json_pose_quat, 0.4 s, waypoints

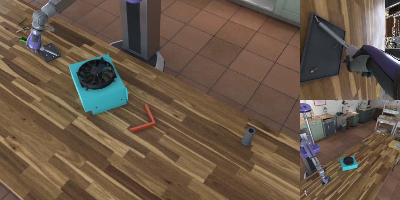R 709 -140 25, -5 -52 -85, 84 45 -32, 0, tips 36 64 103, 19 32 74, 5 29 74, -9 26 68, -20 28 64. Base. Camera 1497 1298 1344, -52 -37 -77, -59 81 0
{"arm": {"position": [0.709, -0.140, 0.025], "rotation": [0.109, 0.463, 0.844, -0.249], "gripper": 0.000, "thumb": [0.036, 0.064, 0.103], "index": [0.019, 0.032, 0.074], "middle": [0.005, 0.029, 0.074], "ring": [-0.009, 0.026, 0.068], "little": [-0.020, 0.028, 0.064]}, "base": [0.000, 0.000, 0.000]}

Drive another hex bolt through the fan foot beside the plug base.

{"arm": {"position": [0.707, -0.139, 0.026], "rotation": [0.165, 0.480, 0.844, -0.172], "thumb": [0.034, 0.066, 0.102], "index": [0.019, 0.032, 0.073], "little": [-0.017, 0.030, 0.056]}}
